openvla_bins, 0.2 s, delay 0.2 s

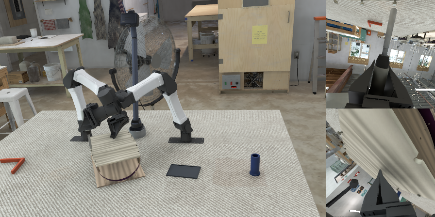R -253 145 1640, 24 88 -41, 35 32 88, 0. L -375 93 1497, -94 31 17, -5 37 -93, 29. Camera 852, -8 -92 -37

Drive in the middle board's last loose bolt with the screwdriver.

128 128 128 128 128 128 0 128 128 128 128 128 128 66
